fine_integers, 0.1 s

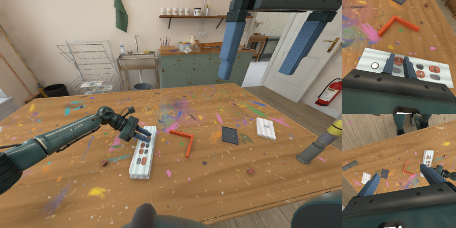R 291 -197 1184, 1 0 -100, 0 100 0, 110. L 522 21 812, -15 -78 -61, -98 20 -1, 25. Base. Camera 115 -16 1243, 79 -14 -60, -18 -98 0
29130,-19663,118405,29,31349,-25,11000,52180,2083,81247,14700,-18206,7361,2495,0,0,0

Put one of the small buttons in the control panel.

29146,-19644,118401,27,31352,-29,11000,52192,2150,81045,14111,-17488,7960,0,-11,8,0
